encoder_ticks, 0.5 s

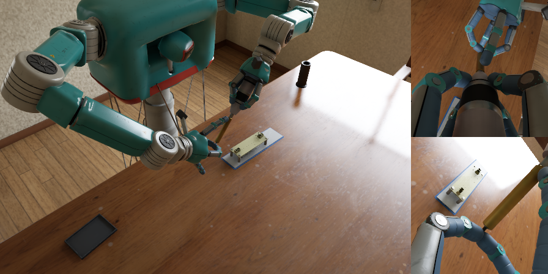R joints 97 67 -117 104 9 36 157, 452 -145 166, 0 87 -50, 100 0 0, 0, tips 0 -4 110, 79 0 120, 0 5 110, -87 0 116. L joints 83 36 -59 97 -83 60 -33, 451 -56 262, 3 -68 -74, -34 -70 63, 26, tips 0 21 121, 20 0 122, 0 -19 122, -19 0 122. Torso joints 396. Base. Camera 917 -643 816, -52 52 -67, 70 71 1
3148,2811,717,3226,2147,2453,3833,0,0,-4,110,79,0,120,0,5,110,-87,0,116,2995,2457,1379,3157,1101,2734,1668,26,0,21,121,20,0,122,0,-19,122,-19,0,122,396,0,0,2048

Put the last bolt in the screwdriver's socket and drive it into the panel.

3148,2811,717,3225,2147,2454,3832,1,0,-3,109,79,0,120,0,2,108,-87,0,116,2998,2471,1389,3164,1114,2743,1665,11,0,-4,105,-22,6,82,2,17,93,22,8,86,396,0,0,2048
